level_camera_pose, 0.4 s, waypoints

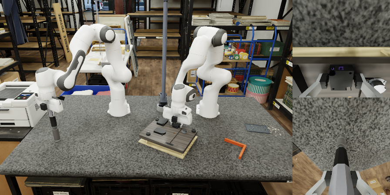R -590 674 1168, 0 100 -1, 86 0 -50, 32. L 205 807 1243, 0 100 0, 85 0 -53, 47. Camera 879, 0 44 90, 100 0 0
R353668542500600499586500450032 L551702561500600500585500447047

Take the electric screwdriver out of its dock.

R353666542500600500586500450022 L551698561500600500585500447047
